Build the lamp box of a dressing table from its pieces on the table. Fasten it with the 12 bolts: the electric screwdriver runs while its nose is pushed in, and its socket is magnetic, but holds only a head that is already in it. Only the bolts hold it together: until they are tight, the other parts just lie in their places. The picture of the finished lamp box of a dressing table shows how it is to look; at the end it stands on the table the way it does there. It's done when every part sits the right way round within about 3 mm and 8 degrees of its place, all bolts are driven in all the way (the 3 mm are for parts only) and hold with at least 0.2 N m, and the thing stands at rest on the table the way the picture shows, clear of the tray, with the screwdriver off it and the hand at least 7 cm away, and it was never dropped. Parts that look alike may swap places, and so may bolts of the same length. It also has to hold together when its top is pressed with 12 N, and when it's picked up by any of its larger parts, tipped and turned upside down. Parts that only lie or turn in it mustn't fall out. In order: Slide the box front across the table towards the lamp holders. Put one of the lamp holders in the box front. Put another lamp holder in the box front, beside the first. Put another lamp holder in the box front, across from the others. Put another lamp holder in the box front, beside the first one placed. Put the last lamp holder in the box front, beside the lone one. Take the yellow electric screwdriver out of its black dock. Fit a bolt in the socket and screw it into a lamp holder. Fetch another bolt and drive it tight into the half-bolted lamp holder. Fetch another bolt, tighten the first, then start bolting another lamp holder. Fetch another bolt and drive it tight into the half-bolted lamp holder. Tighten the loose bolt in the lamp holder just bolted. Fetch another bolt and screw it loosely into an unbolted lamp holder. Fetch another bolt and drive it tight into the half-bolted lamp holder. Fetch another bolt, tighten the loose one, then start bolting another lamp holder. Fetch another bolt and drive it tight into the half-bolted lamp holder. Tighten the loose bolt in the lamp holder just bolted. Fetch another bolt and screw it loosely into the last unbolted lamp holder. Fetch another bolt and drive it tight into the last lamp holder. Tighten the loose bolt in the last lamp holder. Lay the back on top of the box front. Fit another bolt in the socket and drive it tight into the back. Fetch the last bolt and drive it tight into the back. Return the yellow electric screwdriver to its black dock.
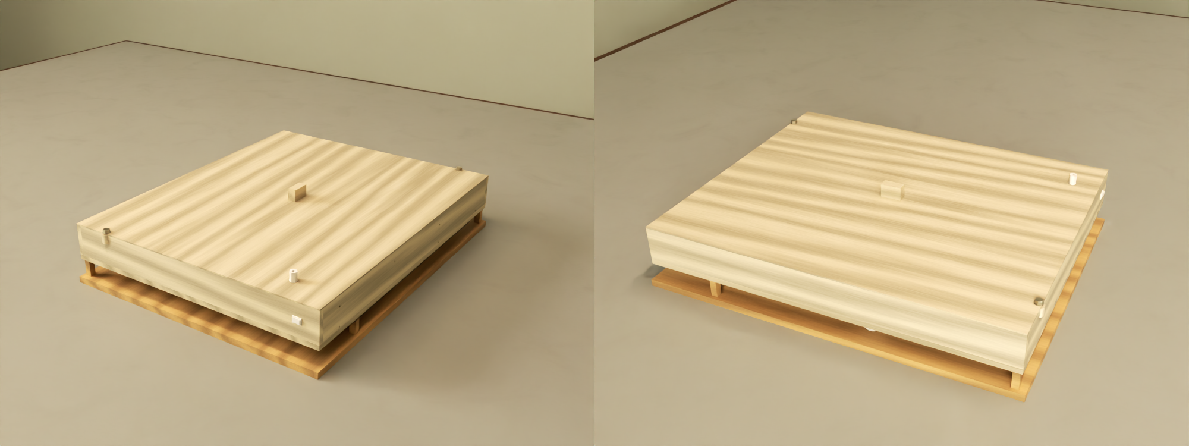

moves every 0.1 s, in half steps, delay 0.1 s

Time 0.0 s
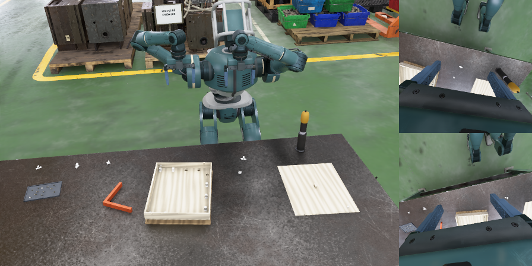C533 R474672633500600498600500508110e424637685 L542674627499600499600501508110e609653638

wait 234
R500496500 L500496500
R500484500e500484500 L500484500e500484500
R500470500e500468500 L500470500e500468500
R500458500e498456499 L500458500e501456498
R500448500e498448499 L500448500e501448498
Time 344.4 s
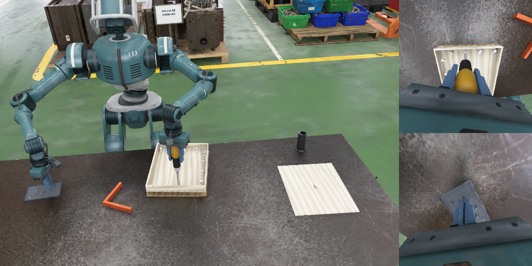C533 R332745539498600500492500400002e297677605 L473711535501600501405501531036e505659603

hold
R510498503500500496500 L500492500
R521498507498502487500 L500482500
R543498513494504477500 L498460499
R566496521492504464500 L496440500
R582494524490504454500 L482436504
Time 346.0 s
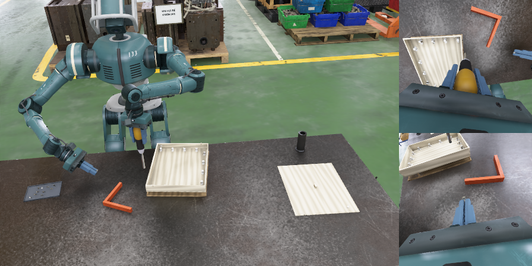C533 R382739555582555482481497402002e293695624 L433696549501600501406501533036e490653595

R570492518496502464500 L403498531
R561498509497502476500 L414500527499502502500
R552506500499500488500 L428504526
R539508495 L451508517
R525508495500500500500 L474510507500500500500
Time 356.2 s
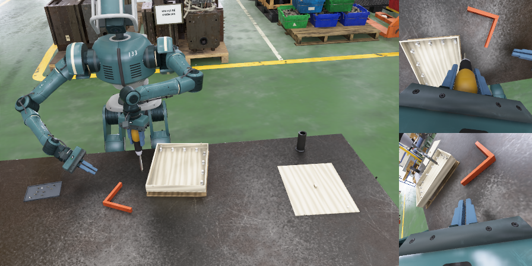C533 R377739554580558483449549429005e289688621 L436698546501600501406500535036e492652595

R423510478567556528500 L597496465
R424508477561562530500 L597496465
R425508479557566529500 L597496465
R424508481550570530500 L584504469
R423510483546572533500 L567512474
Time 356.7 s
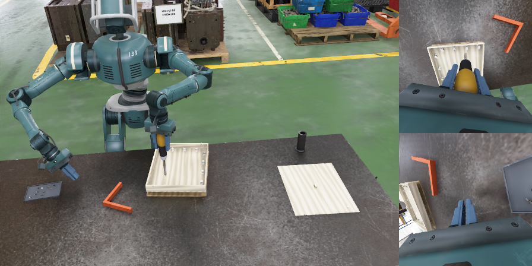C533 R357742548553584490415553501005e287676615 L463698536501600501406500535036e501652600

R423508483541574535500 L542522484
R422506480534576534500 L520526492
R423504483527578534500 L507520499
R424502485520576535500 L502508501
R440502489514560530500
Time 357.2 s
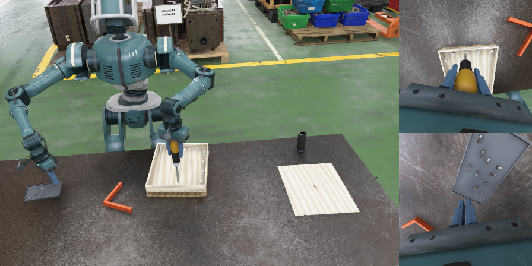C533 R336744543519598497432515572005e290672609 L473703532501600501406501535036e503654601

R460502490508540520500
R479502496503522511500
hold
hold
R500500500
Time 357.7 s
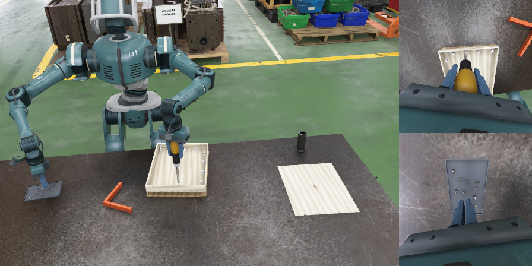C533 R326744541502600501459500591005e293671606 L473704533501600501406501535036e503654601

hold
hold
hold
hold
hold
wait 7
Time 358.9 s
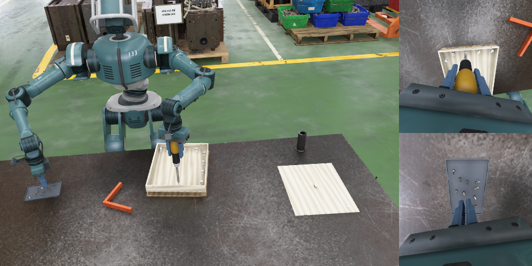C533 R326744541502600501458500591005e293671606 L473704533501600501406501535036e503654601

hold
hold
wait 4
L500500500
L499504497
L499508497
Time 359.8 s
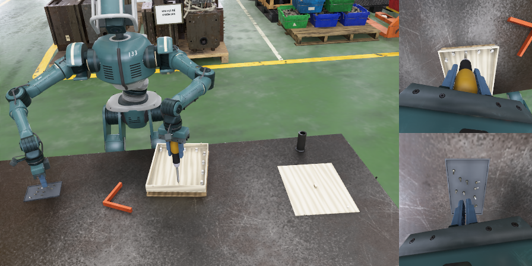C533 R326744541502600501458500591005e293671606 L473704533501600501406501535036e503654601

L499508497
L499506497
L499506497
L498508499
L498510499
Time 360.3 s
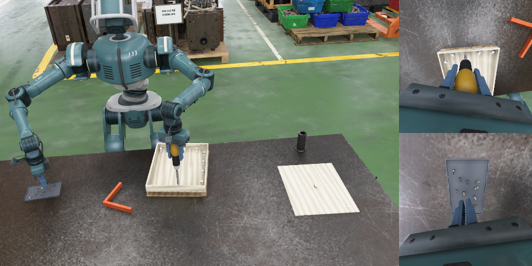C533 R326744541502600501458500591005e293671606 L473706532501600501406501535036e502655601

L498508499
L498508499
L498508499
L501510498
L501508498
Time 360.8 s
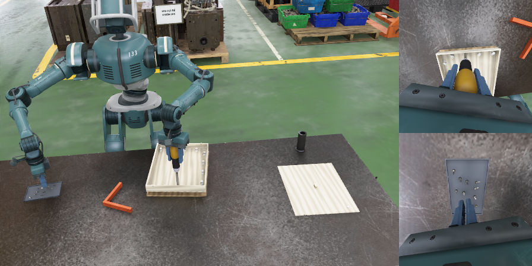C533 R326744541502600501458500591005e293671606 L472709531501600501406501535036e501656601

L498504499
L498500499
L500498500
L502498501
L503498499
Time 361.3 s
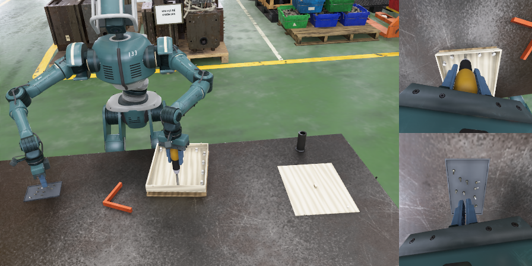C533 R326744541502600501458500591005e293671606 L472711531501600501406501535036e501657601

hold
L499498502
L496498503
L496498500
hold
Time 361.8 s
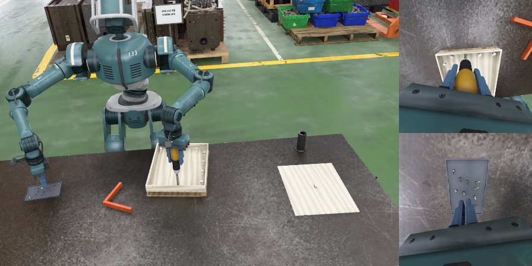C533 R326744541502600501458500591005e293671606 L472711531501600500406501535036e501657601

L498498499
hold
L503496499
L503498499
L503498499
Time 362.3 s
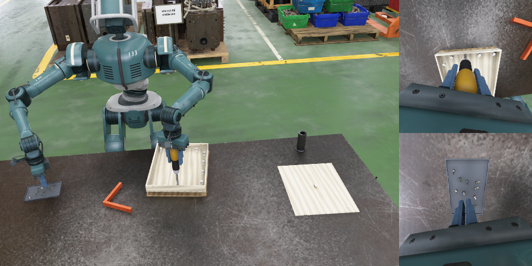C533 R326744541502600501458500591005e293671606 L472711531501600501406501535036e501657600

L502500501
L501498503
L499498502
hold
L497498501
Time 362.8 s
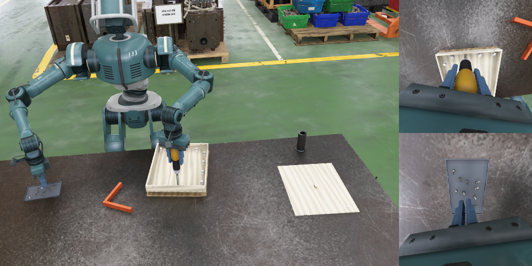C533 R326744541502600501458500591005e293671606 L473711531501600501406501535036e501657601

L497500501
L500500500
L503500499
hold
hold
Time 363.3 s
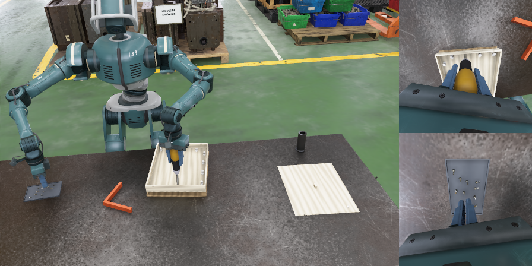C533 R326744541502600501458500591005e293671606 L472712531501600501406501535036e501657601

hold
L499498502
L499500502
L500502500
hold
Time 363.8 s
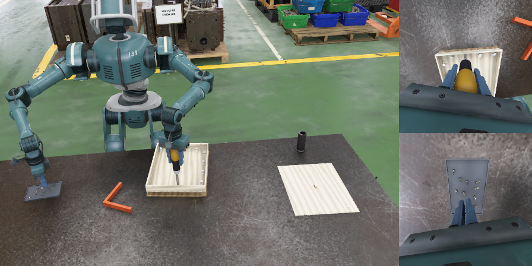C533 R326744541502600501458500591005e293671606 L473712531501600501406501535036e501658601

hold
hold
hold
hold
hold
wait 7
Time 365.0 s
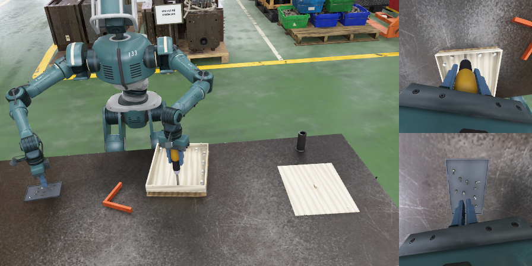C533 R326744541502600501458500591005e293671606 L473712531501600501406501535036e501658601

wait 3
L500500500
L498500499
L496500498
hold
L499498497
L503498499
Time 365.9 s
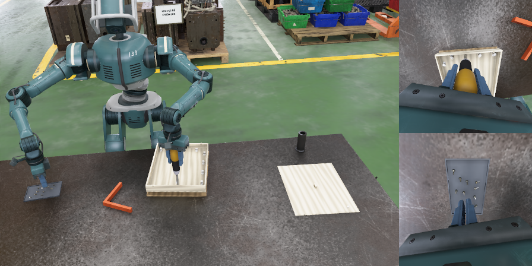C533 R326744541502600501458500591005e293671606 L472712531501600501406501535036e501658600

L504498500
L504498502
L501498503
L498500504
L497500501
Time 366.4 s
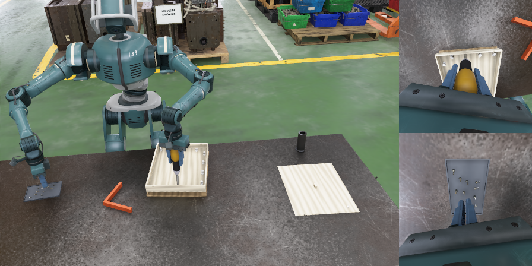C533 R326744541502600501458500591005e293671606 L473712531501600500406501535036e501658601

hold
L498500499
L499500497
hold
L501500498
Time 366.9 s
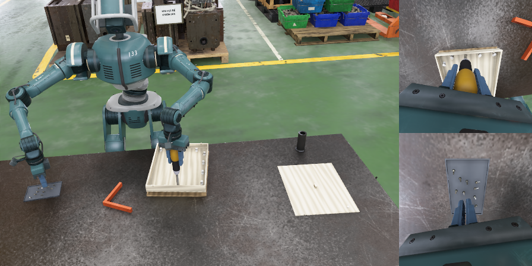C533 R326744541502600500458500591005e293671606 L472712531501600501406501535036e501658600

L502500501
L502502501
L501502503
hold
L499502502
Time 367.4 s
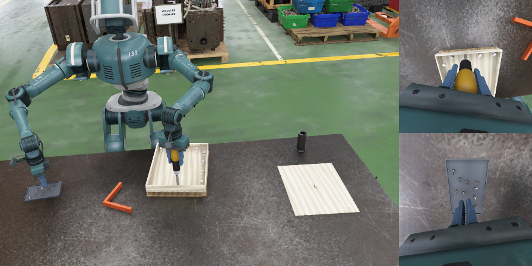C533 R326744541502600501458500591005e293671606 L472712531501600500406501535036e501658601

hold
L498502499
hold
L500502500
hold
hold
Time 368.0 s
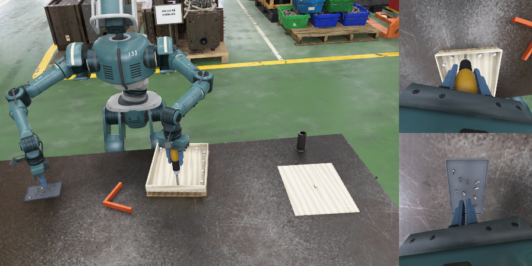C533 R326744541502600501458500591005e293671606 L472712531501600500406501535036e501658601

hold
hold
hold
hold
hold
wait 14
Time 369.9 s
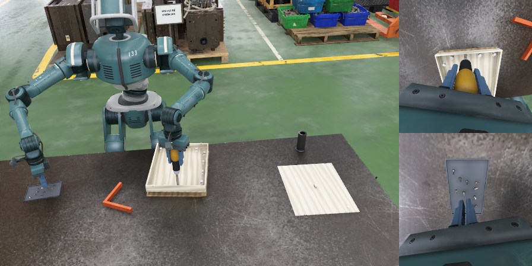C533 R326744541502600500458500591005e293671606 L472712531501600500406501535036e501658601

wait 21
R501504498
R499514497500502500500 L500504500
R499524497500504500500 L500506500
R498534499500506500500 L500510500
R500536500 L500512500
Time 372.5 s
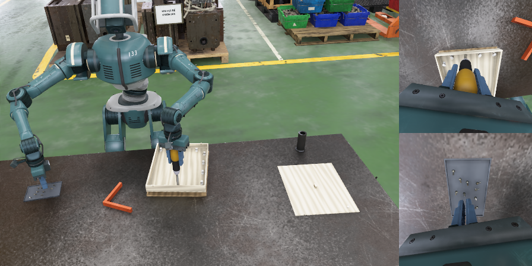C533 R326747540502600500460501592005e294672606 L472712531501600500406501535036e501658601

R499526497500502500500 L500512500
R499514497 L499514502
hold
L500512500
R501502498500500500495
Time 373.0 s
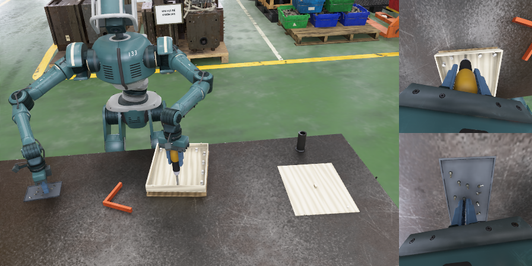C533 R326752540502600500462501592005e295675605 L472713531501600500406501535036e501658601

hold
hold
hold
hold
hold
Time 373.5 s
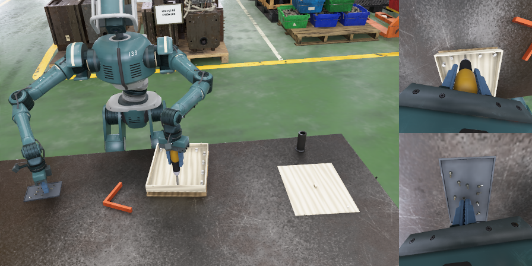C533 R326752540502600500462500592002e295675605 L472713531501600500406501535036e501658601

hold
hold
hold
hold
hold
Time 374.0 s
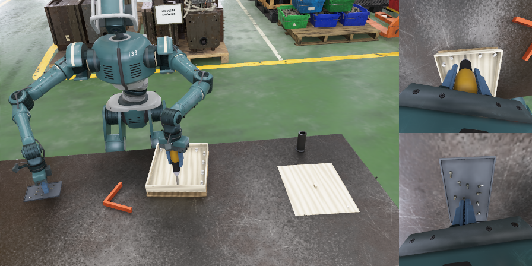C533 R326752540502600500462501592002e295675605 L472713531501600500406501535036e501658601

hold
hold
hold
hold
hold
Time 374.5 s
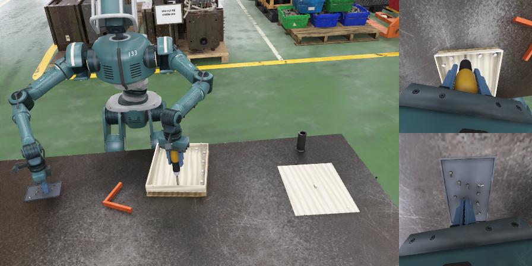C533 R326752540502600500462501592002e295675605 L472713531501600500406501535036e501658601

hold
hold
hold
hold
hold
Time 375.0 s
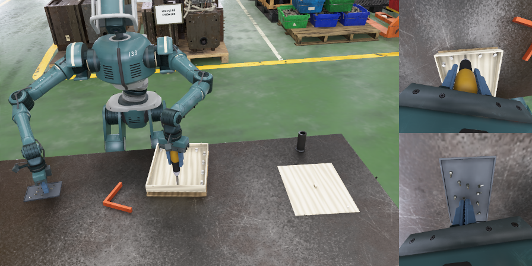C533 R326752540502600500462501592002e295675605 L472714531501600500406501534036e501658601

hold
hold
hold
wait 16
R500500500
R500482500 L502506501
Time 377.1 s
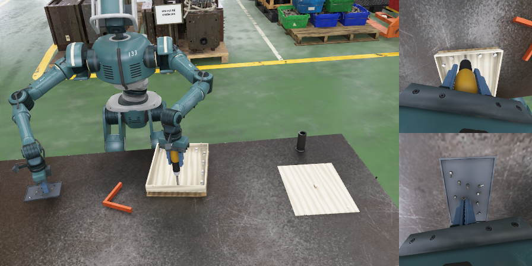C533 R326752540502600500462501592002e295675605 L472714531501600500406501535036e501658601

R500460500 L502504501500498500500
R500460500 L500500500500494500500
R500478500 L500498500500494500500
R500494500502500501500 L501494498500496500500
L501490498
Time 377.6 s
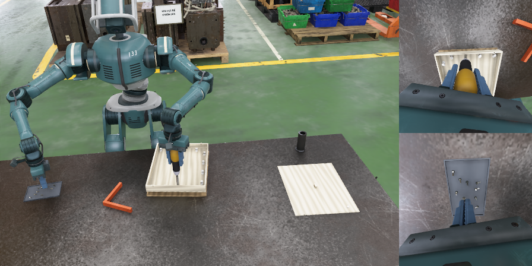C533 R326745540502600500462501592002e293672606 L472713531501600500405501532036e501658601

L500488500500498500500
hold
hold
hold
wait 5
L500492500
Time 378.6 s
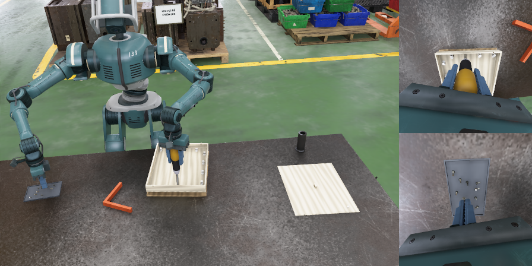C533 R326745540502600501462500592002e293672606 L472712531501600500405501531036e501657601

L500484500
L500482500
L500486500
L501494507500502500500
L502498519500504500500
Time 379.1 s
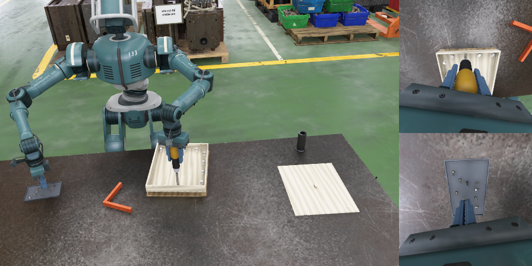C533 R326745540502600501462500592002e293672606 L472709531501600500405501531036e501656601

L501500523500506500500
L501500521500506500500
L500498513
hold
hold
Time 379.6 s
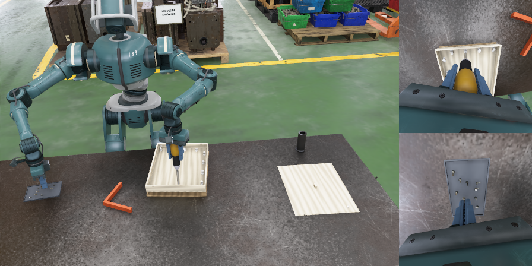C533 R326745540502600501462500592002e293672606 L473709536501600500406501535036e505657603

hold
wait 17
L500502500
L501504498
L500506500
L500504500
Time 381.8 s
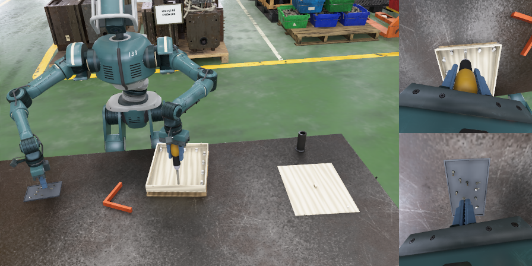C533 R326745540502600501462500592002e293672606 L473710536501600500406501535036e505657603

L499506502
L500506500
L500506500
L500506500
hold
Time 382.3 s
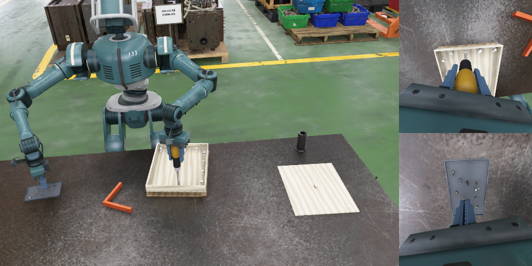C533 R326745540502600501462500592002e293672606 L473712536501600500406501535036e505658603

hold
hold
hold
hold
hold
